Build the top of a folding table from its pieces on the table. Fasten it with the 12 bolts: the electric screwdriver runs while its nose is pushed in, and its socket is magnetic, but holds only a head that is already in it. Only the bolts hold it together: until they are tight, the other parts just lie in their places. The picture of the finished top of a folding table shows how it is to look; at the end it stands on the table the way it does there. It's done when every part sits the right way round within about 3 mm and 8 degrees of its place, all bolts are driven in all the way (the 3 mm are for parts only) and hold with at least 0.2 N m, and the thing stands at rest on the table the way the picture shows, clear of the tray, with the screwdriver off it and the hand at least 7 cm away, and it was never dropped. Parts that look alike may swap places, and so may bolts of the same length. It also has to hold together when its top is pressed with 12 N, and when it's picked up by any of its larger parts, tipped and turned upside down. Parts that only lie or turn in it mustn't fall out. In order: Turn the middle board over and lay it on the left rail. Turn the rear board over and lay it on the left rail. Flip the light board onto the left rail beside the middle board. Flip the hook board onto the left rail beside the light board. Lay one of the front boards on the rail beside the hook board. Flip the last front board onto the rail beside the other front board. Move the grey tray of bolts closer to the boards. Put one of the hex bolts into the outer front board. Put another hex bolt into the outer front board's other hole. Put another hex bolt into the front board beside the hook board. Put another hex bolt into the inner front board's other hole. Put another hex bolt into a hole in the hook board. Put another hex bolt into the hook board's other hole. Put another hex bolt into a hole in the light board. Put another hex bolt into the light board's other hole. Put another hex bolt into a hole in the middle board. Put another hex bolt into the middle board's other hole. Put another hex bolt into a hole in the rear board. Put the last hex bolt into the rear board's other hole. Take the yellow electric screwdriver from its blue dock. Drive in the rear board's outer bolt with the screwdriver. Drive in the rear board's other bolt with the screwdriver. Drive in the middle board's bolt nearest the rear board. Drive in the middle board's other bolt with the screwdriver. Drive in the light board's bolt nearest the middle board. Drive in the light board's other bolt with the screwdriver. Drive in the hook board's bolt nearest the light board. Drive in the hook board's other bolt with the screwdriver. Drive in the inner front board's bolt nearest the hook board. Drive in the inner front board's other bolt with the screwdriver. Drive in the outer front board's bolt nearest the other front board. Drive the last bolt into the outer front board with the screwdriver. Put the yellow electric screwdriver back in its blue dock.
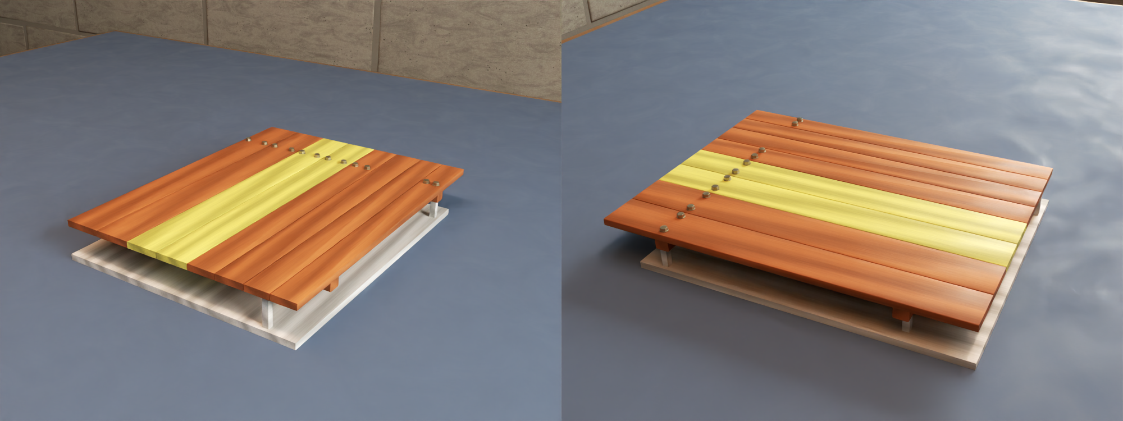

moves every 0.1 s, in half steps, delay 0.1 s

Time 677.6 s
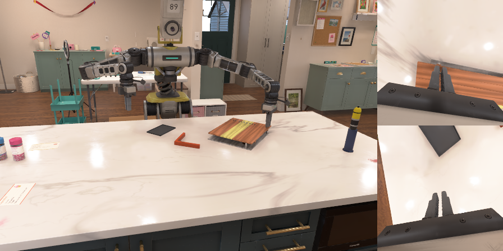C521 R423612593501600500557500418010e362569630 L612635602500600500444500417006e592570671

hold
hold
hold
hold
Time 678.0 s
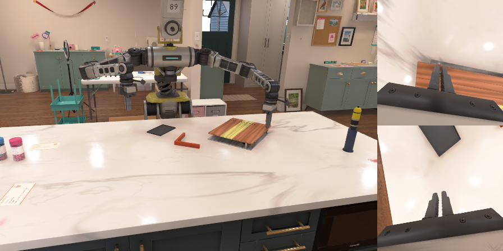C521 R423612593501600500557500418010e362569630 L612635602500600500444500417006e592570671

hold
hold
hold
hold
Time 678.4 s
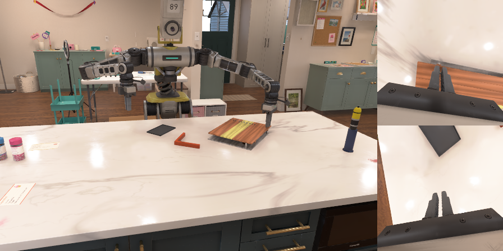C521 R423612593501600500557500418010e362569630 L612635602500600500444500417006e592570671

hold
hold
hold
hold
hold
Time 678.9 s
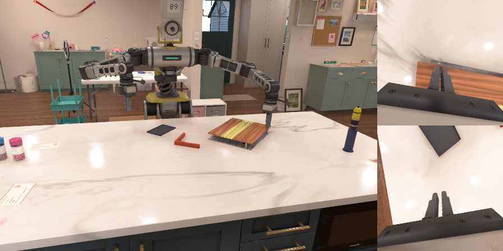C521 R423612593501600500557500418010e362569630 L612635602500600500444500417006e592570671

hold
hold
hold
hold
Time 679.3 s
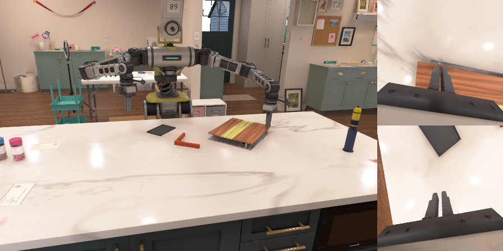C521 R423612593501600500557500418010e362569630 L612635602500600500444500417006e592570671

hold
hold
hold
hold
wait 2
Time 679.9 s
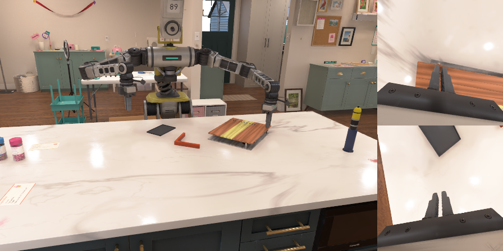C521 R423612593501600500557500418010e362569630 L612635602500600500444500417006e592570671

hold
hold
hold
hold
hold
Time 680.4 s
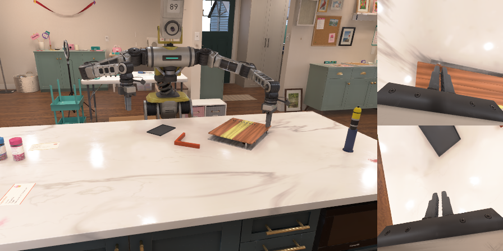C521 R423612593501600500557500418010e362569630 L612635602500600500444500417006e592570671

hold
hold
hold
hold
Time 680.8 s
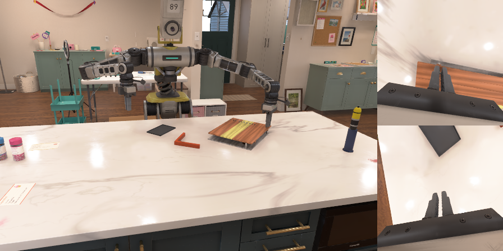C521 R423612593501600500557500418010e362569630 L612635602500600500444500417006e592570671

hold
hold
hold
hold
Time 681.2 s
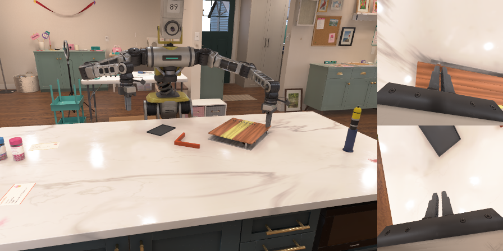C521 R423612593501600500557500418010e362569630 L612635602500600500444500417006e592570671

hold
hold
hold
hold
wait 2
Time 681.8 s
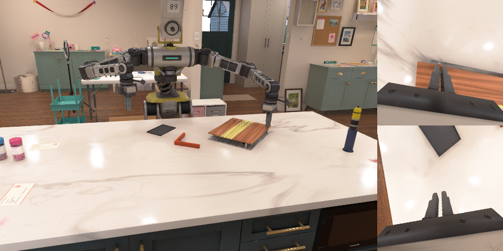C521 R423612593501600500557500418010e362569630 L612635602500600500444500417006e592570671

hold
hold
hold
hold
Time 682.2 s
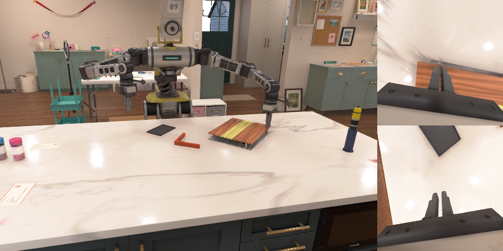C521 R423612593501600500557500418010e362569630 L612635602500600500444500417006e592570671

hold
L500500500500498500500
L500496500
L503492500500498500500
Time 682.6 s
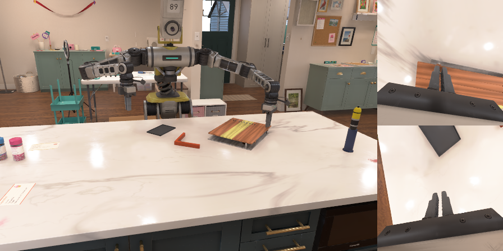C521 R423612593501600500557500418010e362569630 L612635602500600500444500417006e592570671

L503488500
L505488503
L508492506
L510498505
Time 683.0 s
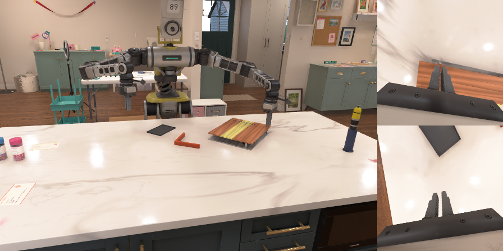C521 R423612593501600500557500418010e362569630 L613633602500600500445500416006e593569671

L507500505
hold
L501500501
hold
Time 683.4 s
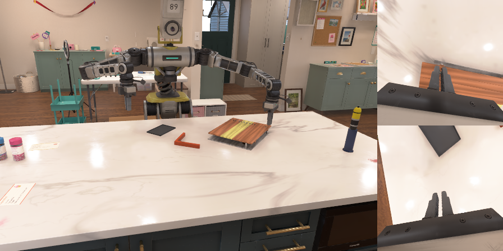C521 R423612593501600500557500418010e362569630 L614632603500600500445500417006e593569672

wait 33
L497502497
L497506494
L496508493
L496506496
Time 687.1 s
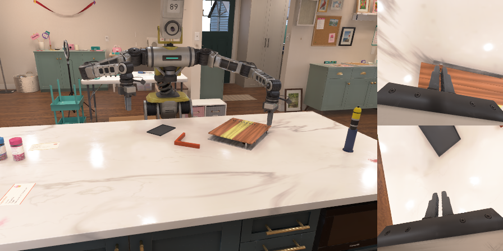C521 R423612593501600500557500418010e362569630 L614633602500600500445500416006e593569671

L497504497
L500504500
L501504501
L501504501
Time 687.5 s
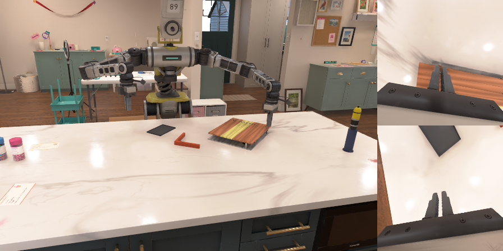C521 R423612593501600500557500418010e362569630 L613634602500600500445500417006e592569670

L500506500
L500506500
L500506500
L500506500
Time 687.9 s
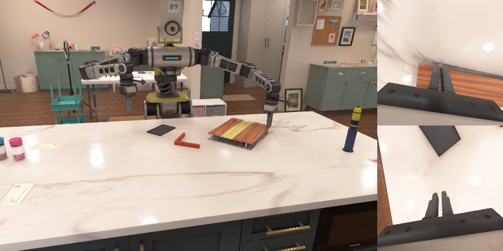C521 R423612593501600500557500418010e362569630 L613635602500600500445500417006e592570670

L500506500
hold
hold
hold
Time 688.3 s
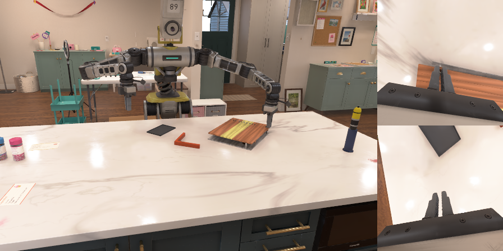C521 R423612593501600500557500418010e362569630 L613636602500600500445500417006e592570670

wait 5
L500502500
L501502501
hold
L501502501
L500504503500500500514
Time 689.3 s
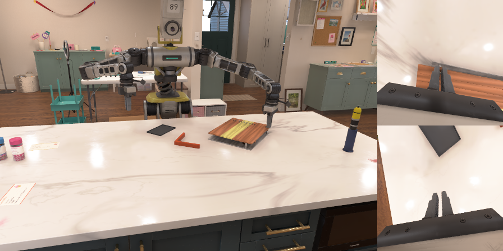C521 R423612593501600500557500418010e362569630 L613636602500600500445500417006e592570670

L501502501500500500509
hold
hold
hold
